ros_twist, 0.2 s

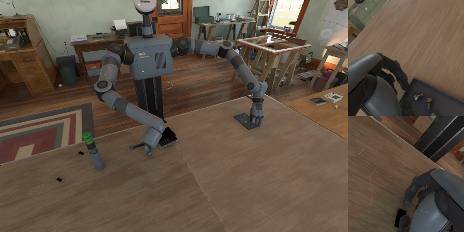R 543 -183 9, 0 0 -100, -99 16 0, 8, tips 17 29 108, 25 64 109, 6 44 75, -13 40 66. L 595 480 24, 0 -1 -100, -87 49 0, 5, tips 17 -31 108, 25 -61 109, 6 -44 75, -13 -40 67. Base. Camera 1181 -288 722, -74 30 -60, 38 92 -2

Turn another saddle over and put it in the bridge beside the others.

right_twist: {linear: {x: -0.005, y: -0.001, z: -0.013}, angular: {x: 0.00, y: 0.00, z: 0.00}}
right_gripper: {position: 0.008}
right_thumb: {thumb_x: 0.000, thumb_y: 0.000, thumb_z: 0.000}
right_index: {index_x: 0.000, index_y: 0.000, index_z: 0.000}
right_middle: {middle_x: 0.000, middle_y: 0.000, middle_z: 0.000}
right_ring: {ring_x: 0.000, ring_y: 0.000, ring_z: 0.000}
left_twist: {linear: {x: 0.000, y: 0.000, z: 0.000}, angular: {x: 0.00, y: 0.00, z: 0.00}}
left_gripper: {position: 0.004}
left_thumb: {thumb_x: 0.000, thumb_y: 0.000, thumb_z: 0.000}
left_index: {index_x: 0.000, index_y: 0.000, index_z: 0.000}
left_middle: {middle_x: 0.000, middle_y: 0.000, middle_z: 0.000}
left_ring: {ring_x: 0.000, ring_y: 0.000, ring_z: 0.000}
cmd_vel: {linear: {x: 0.000, y: 0.000}, angular: {z: 0.00}}
